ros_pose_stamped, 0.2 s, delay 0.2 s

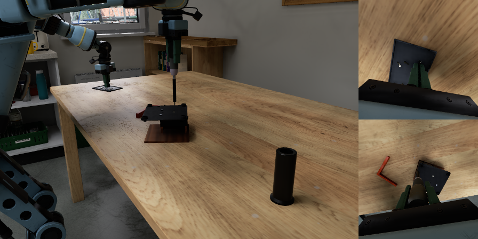R 525 -211 235, 0 0 -100, 0 -100 0, 35. L 517 581 15, 0 0 -100, 90 44 0, 3. Base. Camera 50 -1098 356, 46 83 -31, 87 -49 -2
right_pose: {position: {x: 0.5251, y: -0.2109, z: 0.2355}, orientation: {x: -1.000, y: -0.001, z: 0.002, w: 0.002}}
right_gripper: {position: 0.0346}
left_pose: {position: {x: 0.5174, y: 0.5813, z: 0.0151}, orientation: {x: 0.530, y: 0.848, z: -0.001, w: 0.002}}
left_gripper: {position: 0.0032}
base: {forward: 0.0000, left: 0.0000, turn_left: 0.000}

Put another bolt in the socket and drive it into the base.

right_pose: {position: {x: 0.5255, y: -0.2101, z: 0.2334}, orientation: {x: -1.000, y: -0.001, z: 0.002, w: 0.001}}
right_gripper: {position: 0.0000}
left_pose: {position: {x: 0.5169, y: 0.5816, z: 0.0131}, orientation: {x: 0.530, y: 0.848, z: -0.002, w: 0.002}}
left_gripper: {position: 0.0002}
